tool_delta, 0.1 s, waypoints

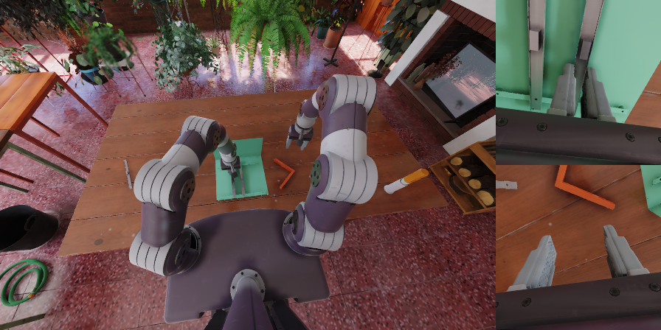R 229 651 480, 0 100 0, -99 0 14, 60. L -87 809 419, 0 100 0, -99 0 -13, 13. Base. Camera 1590, 0 87 50, 100 0 0

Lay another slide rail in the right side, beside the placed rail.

R500501500500500501500 L500500501500500499509 B501501500
